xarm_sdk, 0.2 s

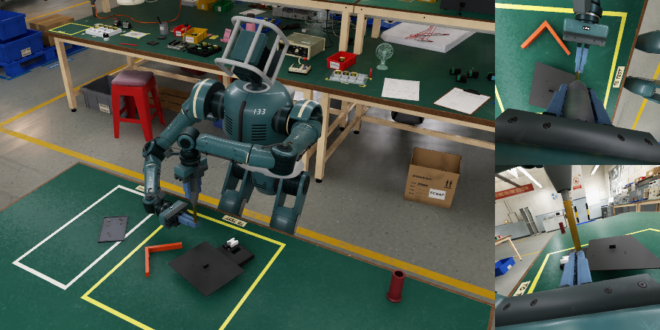R 449 -25 96, 9 100 -1, 100 -9 0, 3. L 456 -15 241, -1 -1 -100, -98 18 1, 37. Base. Camera 1550 816 1202, -74 -42 -53, -49 87 -1
right.set_servo_cartesian([449.1, -25.2, 96.4, 163.7, -89.4, 101.0])
right.set_gripper_position(21)
left.set_servo_cartesian([455.6, -15.0, 241.0, 179.7, -0.4, -100.1])
left.set_gripper_position(288)
base.move(0.0, 0.0, 0.0)

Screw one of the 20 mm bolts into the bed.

right.set_servo_cartesian([449.2, -24.8, 99.9, 81.6, -89.7, 183.2])
right.set_gripper_position(41)
left.set_servo_cartesian([456.0, -14.2, 241.0, 179.8, -0.4, -100.1])
left.set_gripper_position(0)
base.move(0.0, 0.2, 0.0)
